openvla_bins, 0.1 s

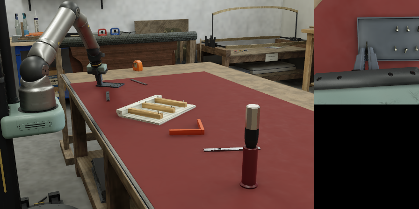R -342 -129 2199, 9 83 55, 97 6 -24, 6. Base. Camera 496, -2 -96 -28

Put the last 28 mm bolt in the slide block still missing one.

129 125 126 128 128 128 0 128 128 128
